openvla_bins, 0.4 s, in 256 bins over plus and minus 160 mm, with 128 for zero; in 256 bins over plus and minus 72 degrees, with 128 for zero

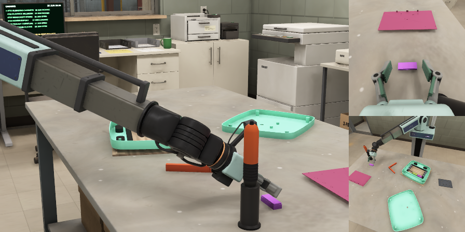R 208 156 1151, 78 48 40, 34 22 -92, 74. Base. Camera 473, -1 -97 -23

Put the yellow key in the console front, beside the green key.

132 147 133 128 130 129 196 128 128 128
